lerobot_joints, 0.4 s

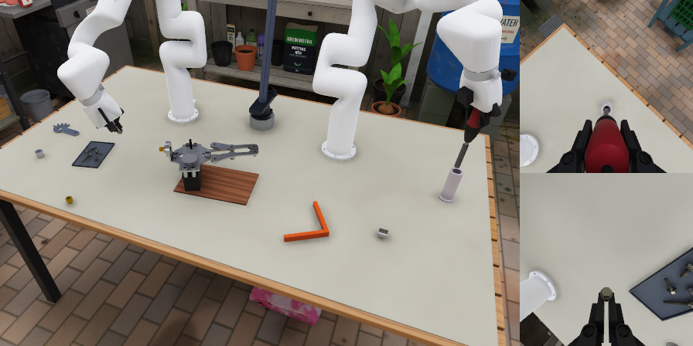R joints 19 -2 -35 139 -1 64 -67, 358 -417 104, -36 11 -93, 72 -60 -35, 5. L joints 0 -34 -46 126 -46 84 -78, 187 707 308, -26 27 -93, 71 70 0, 36. Camera 1285 499 881, -72 -28 -64, -37 93 0
{"right_j1.pos": 18.5, "right_j2.pos": -1.8, "right_j3.pos": -35.0, "right_j4.pos": 139.1, "right_j5.pos": -0.8, "right_j6.pos": 64.4, "right_j7.pos": -67.4, "right_grip.pos": 5, "left_j1.pos": -0.1, "left_j2.pos": -34.4, "left_j3.pos": -45.8, "left_j4.pos": 126.1, "left_j5.pos": -45.9, "left_j6.pos": 84.2, "left_j7.pos": -78.5, "left_grip.pos": 41}

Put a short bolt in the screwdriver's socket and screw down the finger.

{"right_j1.pos": 19.9, "right_j2.pos": -2.8, "right_j3.pos": -34.0, "right_j4.pos": 136.4, "right_j5.pos": 11.4, "right_j6.pos": 74.0, "right_j7.pos": -90.9, "right_grip.pos": 0, "left_j1.pos": -0.6, "left_j2.pos": -44.3, "left_j3.pos": -35.2, "left_j4.pos": 131.5, "left_j5.pos": -42.6, "left_j6.pos": 91.5, "left_j7.pos": -82.4, "left_grip.pos": 0}
